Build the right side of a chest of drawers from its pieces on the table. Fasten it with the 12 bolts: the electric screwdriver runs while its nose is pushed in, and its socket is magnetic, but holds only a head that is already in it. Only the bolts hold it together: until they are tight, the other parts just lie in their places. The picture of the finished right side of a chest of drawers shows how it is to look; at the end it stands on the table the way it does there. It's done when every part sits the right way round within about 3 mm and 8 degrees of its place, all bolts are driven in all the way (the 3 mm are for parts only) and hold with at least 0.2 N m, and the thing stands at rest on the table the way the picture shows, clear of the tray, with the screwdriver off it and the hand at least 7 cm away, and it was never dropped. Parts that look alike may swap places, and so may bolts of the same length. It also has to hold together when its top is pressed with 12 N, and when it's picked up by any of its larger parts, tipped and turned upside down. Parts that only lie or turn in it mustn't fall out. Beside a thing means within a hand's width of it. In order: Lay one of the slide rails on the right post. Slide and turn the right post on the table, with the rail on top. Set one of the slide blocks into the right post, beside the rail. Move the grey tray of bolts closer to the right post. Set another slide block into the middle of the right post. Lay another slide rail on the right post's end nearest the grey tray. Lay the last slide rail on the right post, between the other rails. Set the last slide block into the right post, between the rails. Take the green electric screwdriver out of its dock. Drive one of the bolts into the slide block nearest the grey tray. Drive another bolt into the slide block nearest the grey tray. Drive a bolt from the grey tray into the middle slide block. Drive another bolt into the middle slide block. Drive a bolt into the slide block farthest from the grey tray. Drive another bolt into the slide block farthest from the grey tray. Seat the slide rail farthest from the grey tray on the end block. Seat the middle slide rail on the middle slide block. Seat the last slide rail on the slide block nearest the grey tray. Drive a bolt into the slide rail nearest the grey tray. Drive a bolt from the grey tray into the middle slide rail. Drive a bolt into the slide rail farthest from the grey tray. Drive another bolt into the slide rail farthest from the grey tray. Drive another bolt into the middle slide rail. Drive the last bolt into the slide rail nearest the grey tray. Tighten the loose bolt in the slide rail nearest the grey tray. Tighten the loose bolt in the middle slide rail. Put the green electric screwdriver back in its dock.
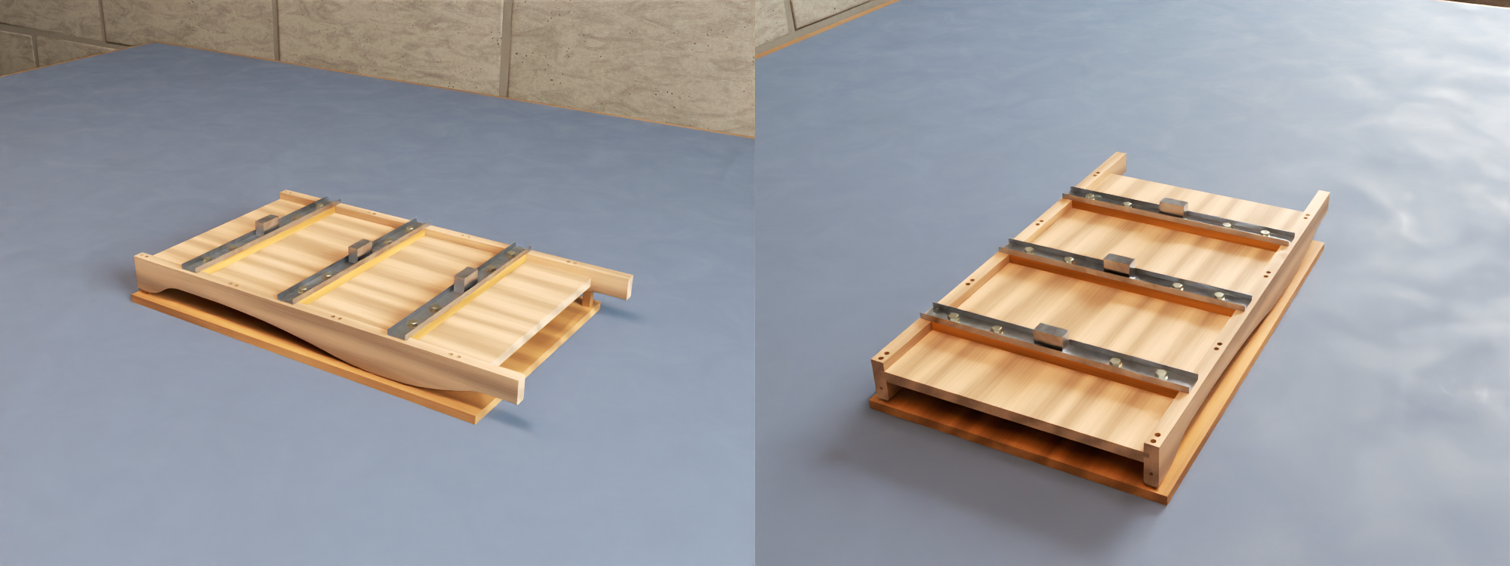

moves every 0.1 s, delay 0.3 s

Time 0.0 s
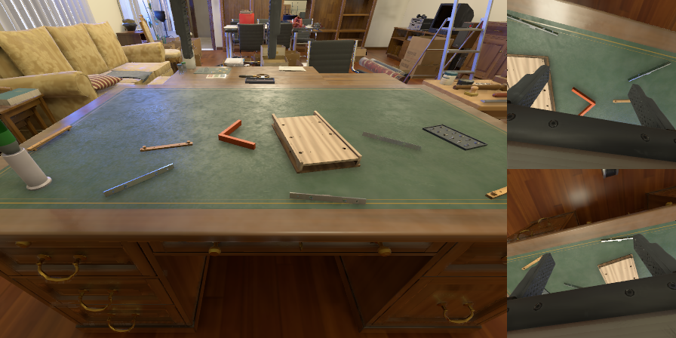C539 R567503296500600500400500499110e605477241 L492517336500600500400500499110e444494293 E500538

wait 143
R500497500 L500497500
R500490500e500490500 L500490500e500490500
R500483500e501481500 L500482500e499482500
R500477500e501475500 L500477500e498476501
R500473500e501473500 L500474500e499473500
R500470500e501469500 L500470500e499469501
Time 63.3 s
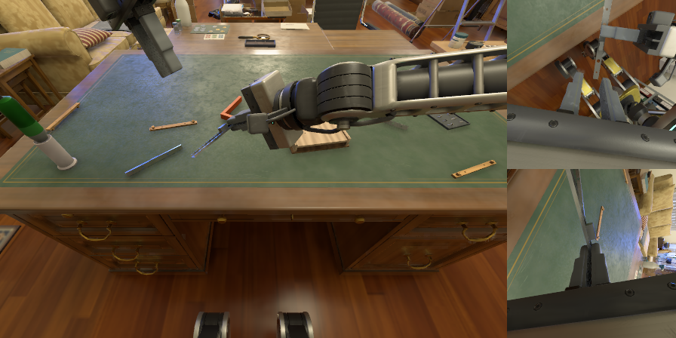C550 R489567334428554544455416531003e599523295 L469541333540588474570452447024e408496286 E500550

R499499500501499501500 L513520494500498500500
L512522493
R500500500500500500500 L510518493
L507513495
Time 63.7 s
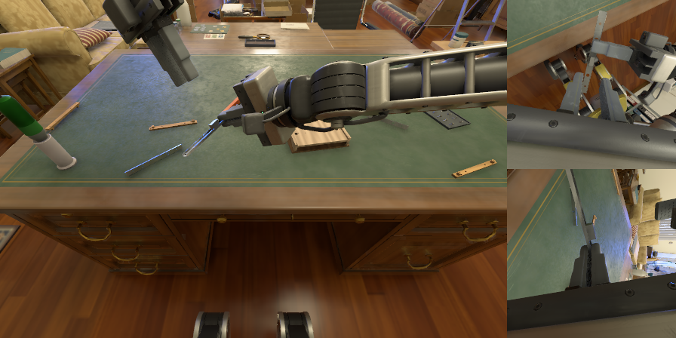C550 R486565334425550542456413525003e597522297 L475546332543587475575450457024e410496287 E500550

L504508497
L502504499
hold
hold
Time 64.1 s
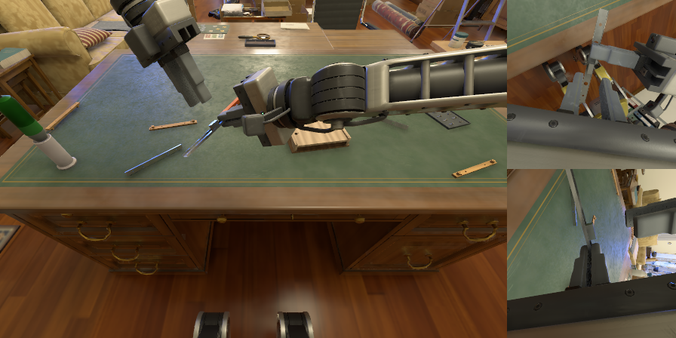C550 R486565334424550542456413524003e597523296 L479553330543587475576450457024e409498288 E500550

hold
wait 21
L501503499
L502507498501500501500
L503513496502500502500
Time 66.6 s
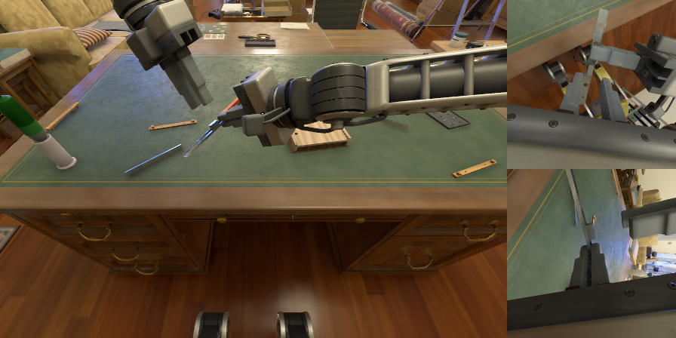C550 R486565334424550542456413524003e597523296 L479554329543587475575450457024e409498288 E500550

L505516494502499503500
L505516494502499502500
L504513496
L503508498
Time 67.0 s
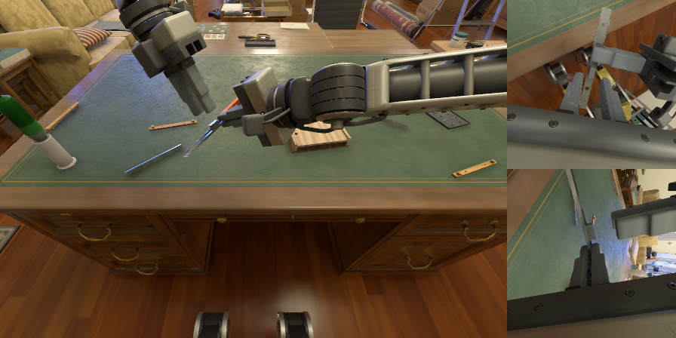C550 R486565334424550542456413524003e597523296 L480558328542588477577453457024e409498288 E500550

L502505499500500501500e503497501
hold
hold
hold
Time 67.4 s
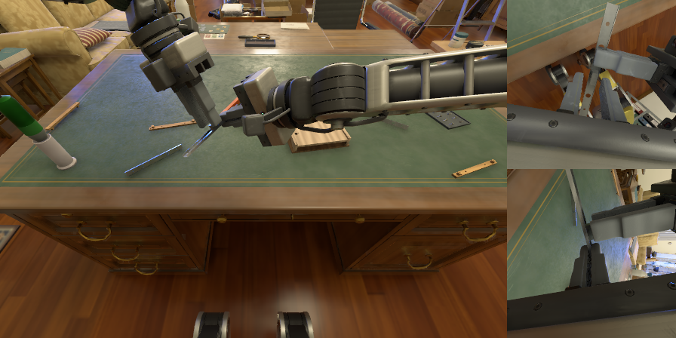C550 R486565334424550542456413524003e597523296 L482562327540589479577454456024e410499289 E500550

L500500500500500500476
hold
hold
hold
hold
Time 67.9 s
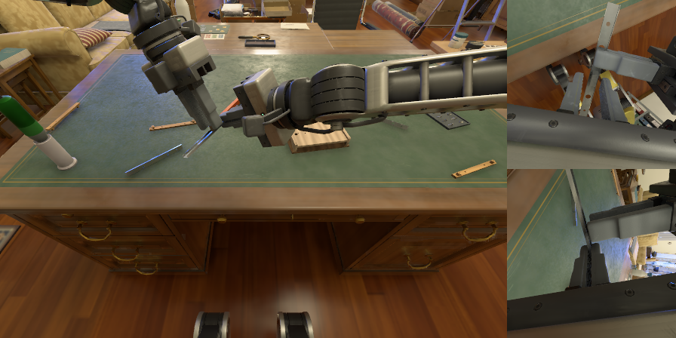C550 R486565334424550542456413524003e597523296 L482563327540589478578455456012e410498289 E500550

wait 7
R501499499500500500527
hold
R501500500 L500500500500500500500
hold
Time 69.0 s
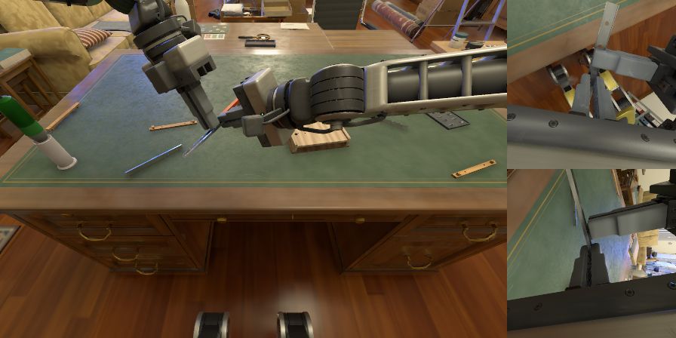C550 R486565334424550542456413524003e597523297 L482563326540589478577455456006e410498289 E500550

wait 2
R501499499
R504497497
R510494494
R516491490
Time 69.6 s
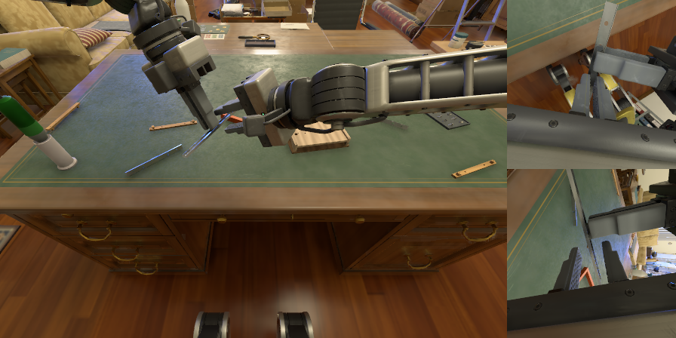C550 R486565334424550542456413524030e597523296 L482563327540589478578455456006e410499289 E500550

R521488488499500499500 L498499500
R525488488498501497500 L494496499501501501500
R529489489496502495500 L487492499502502503500
R533492492494502492500 L478489498504503505500
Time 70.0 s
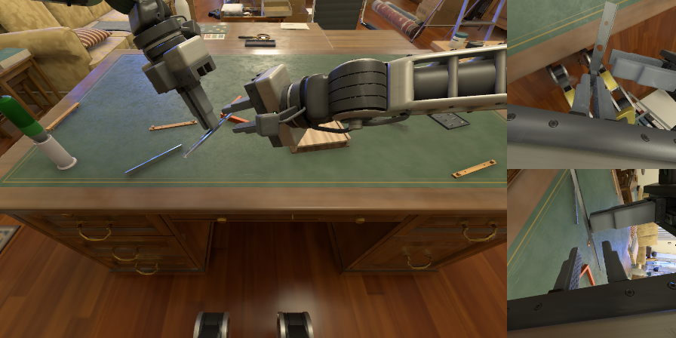C550 R491562330424550542456413524030e601521293 L482563327540589478578455456006e410498289 E500550

R536495494492503489500 L467488495506505508500
R538498496490504487500e511478477 L456487491508507511500
R539499496490504486500 L449488488509509512500e475495473
R537497495490503486500 L446490487509509513500
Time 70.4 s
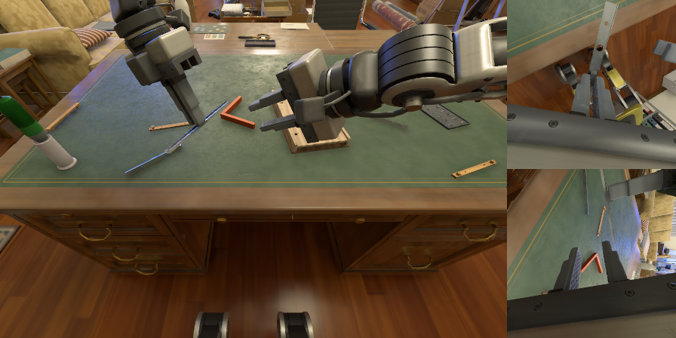C550 R505558327431560541449420531030e610512284 L474560326534592481578461451006e408497286 E500550

R536497494489503486500 L448491489509509513500e474504474
R537497495489504486500 L455492491508508512500e477510478
R538497495489504486500 L464494493506506510500
R538496495489504486500 L474496495504504507500
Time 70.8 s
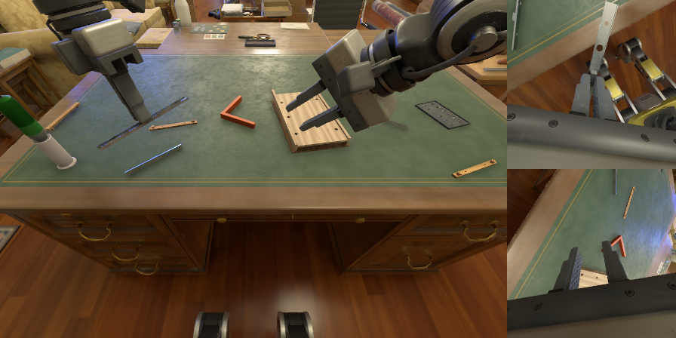C550 R522556324447577534437437545030e615505275 L453554320515598491576483438006e397494274 E500550

R538496495489504486500e500491494 L484496497503503505500
R538497495489504486500 L492498499
R538497494490504485500
R537497495490504485500
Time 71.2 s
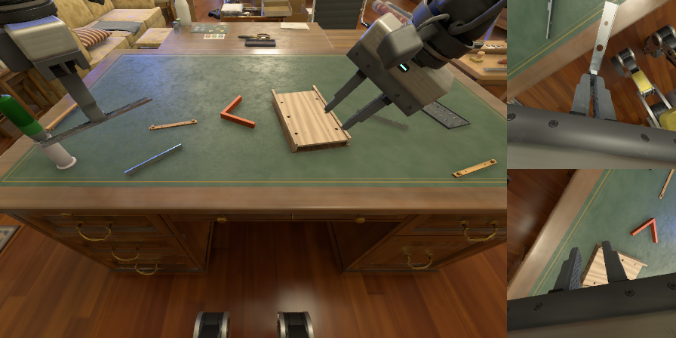C550 R538555322465591523429458557030e617504270 L439552318502600499572498431006e389497266 E500550

R535496495490504486500
R533497495491504488500
R528498496492503490500e498495498
R520498498495502493500
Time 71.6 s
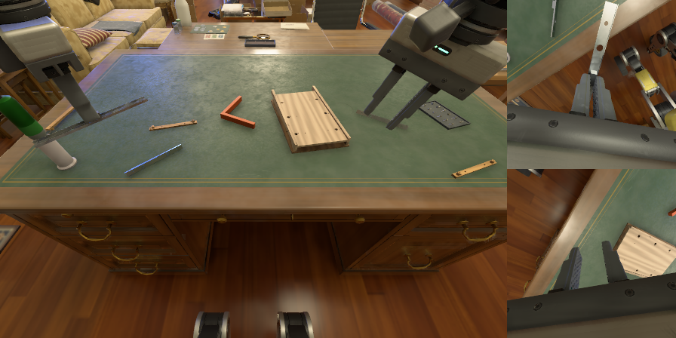C550 R554553320486598511427483566030e617501268 L437552317501600500572499430006e388497264 E500550

R512498499497501495500
hold
hold
R500500500
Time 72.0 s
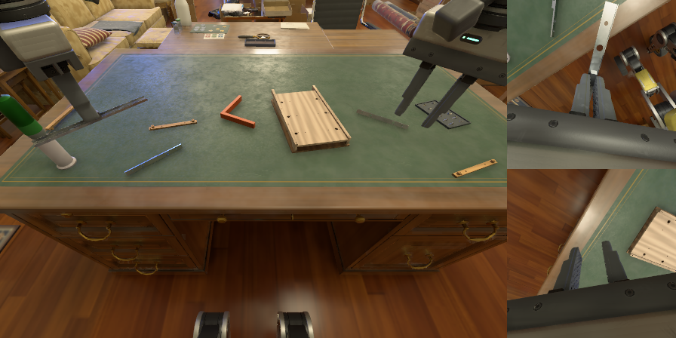C550 R564552318499600501428498570030e617499267 L437551317501600500572499430006e388497264 E500550

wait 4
R501500500 L501500500 B500500497
R503500498500501500500 L503500502500501500500 B500500490
R507500496500502500500 L507500504500502500500 B500500483
R510500494500503500500 L510500506500503500500 B500500475
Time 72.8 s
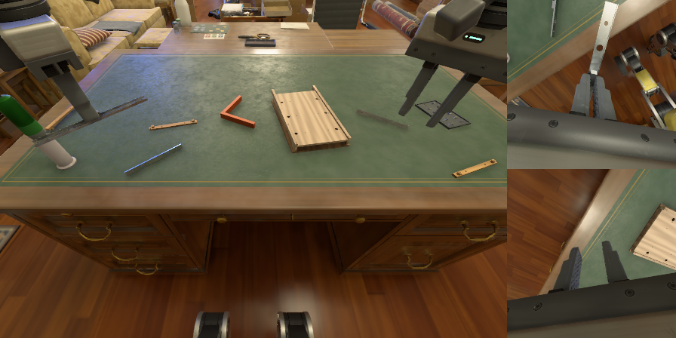C550 R565552318500600501428500570030e616499267 L438551317501600500572499430006e388497264 E500550

R511500493500503500500 L511500507500503500500 B500500468
R511500492500503500500 L512500507500503500500 B500500461
R510500492500503500500 L511500507500503500500 B500500455
R510500492500503500500 L511499506501503500500 B500500448
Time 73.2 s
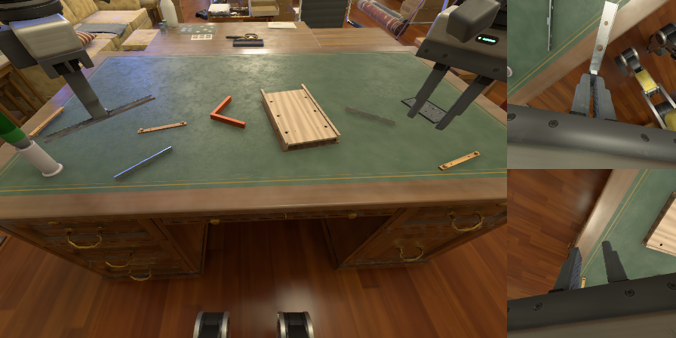C550 R568552316501600501431500572030e618500267 L441551319501600499569499428006e390496265 E500550

R509500493500503500500 L511500505501503500500 B500500443
R509500493500503500500 L510500505500503500500 B500500438
R508500494500503500500 L509500505500503500500 B500500433
R507500494 L508500504500502500500 B500500428
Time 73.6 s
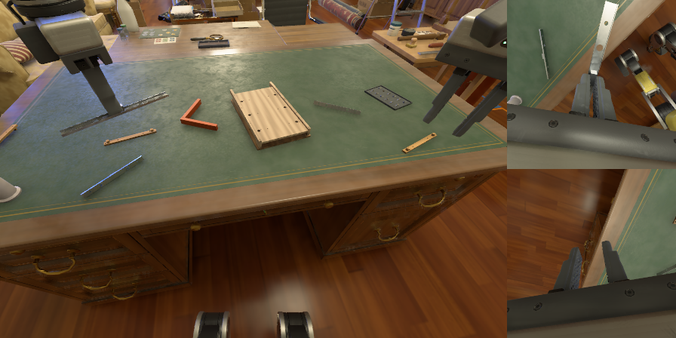C551 R573552313500600501434500575030e621503264 L446551322501600500566500425006e393495268 E500550

R507500494499502500500 L508500503500502500500 B500500425
R506500495499502500500 L507500503500502500500 B500500422
R505500496500502500500 L506500503 B500500419
R504500496 L505499502500501499500 B500500418
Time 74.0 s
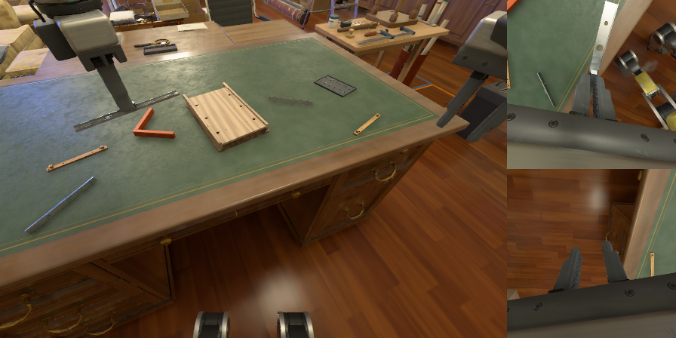C550 R576552310500600501437500577030e623506261 L449551324500600499563499422006e396494271 E500550

R503500497 L504499502 B500500417
R501499498500501500500 L502500501501501500500 B500500417
R501499499 B500500417
L500500500 B500500418
